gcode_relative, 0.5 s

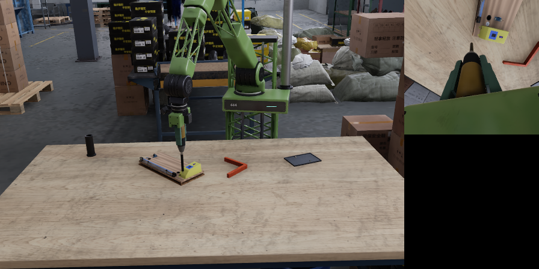R 824 -171 205, -1 -1 -100, -99 12 1, 34. Base. Camera 2295 304 845, -90 -24 -37, -24 97 -3

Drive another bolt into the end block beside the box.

G91 G1 X0.0 Y0.0 Z0.0 A0.0 B0.0 C0.0 S23.9
M100 (base) -3.3 11.3 -6.5
